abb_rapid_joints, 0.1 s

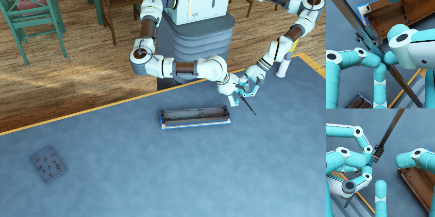R joints 73 33 -75 95 -106 76 -52, 522 -24 137, 0 60 -80, -5 -80 -60, 43, tips 0 -29 133, 26 15 132, -26 15 132. L joints 90 32 -107 102 -88 46 -43, 489 4 108, 0 -60 -80, -2 -80 60, 5, tips 0 14 131, 7 -5 129, -7 -5 129. Torso joints 326. Base. Camera 1216 -636 986, -63 24 -73, 36 93 0
T_ROB_R: MoveAbsJ [73.2,32.9,-75.3,95.2,-105.8,76.4,-52.4], vmax, fine, tool0;
T_ROB_R: g_MoveTo 43.4;
T_ROB_R: Set_thumb [0.0,-29.5,132.8];
T_ROB_R: Set_index [25.7,15.1,132.4];
T_ROB_R: Set_middle [-25.7,15.0,132.4];
T_ROB_L: MoveAbsJ [90.2,31.8,-107.1,101.8,-87.7,46.1,-43.1], vmax, fine, tool0;
T_ROB_L: g_MoveTo 4.9;
T_ROB_L: Set_thumb [0.0,14.4,130.6];
T_ROB_L: Set_index [6.6,-5.2,129.2];
T_ROB_L: Set_middle [-6.8,-5.2,128.8];
Set_torso [325.8];
Set_base [0.0,0.0,0.0];

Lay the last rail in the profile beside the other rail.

T_ROB_R: MoveAbsJ [73.2,32.9,-75.3,95.1,-105.7,76.4,-52.4], vmax, fine, tool0;
T_ROB_R: g_MoveTo 43.7;
T_ROB_R: Set_thumb [0.0,-29.7,132.9];
T_ROB_R: Set_index [25.9,15.3,132.6];
T_ROB_R: Set_middle [-25.9,15.2,132.6];
T_ROB_L: MoveAbsJ [90.2,31.9,-107.1,101.8,-87.7,46.1,-43.0], vmax, fine, tool0;
T_ROB_L: g_MoveTo 0.0;
T_ROB_L: Set_thumb [0.0,4.6,125.4];
T_ROB_L: Set_index [1.8,5.4,119.3];
T_ROB_L: Set_middle [-7.1,5.2,124.8];
Set_base [0.1,0.0,0.0];
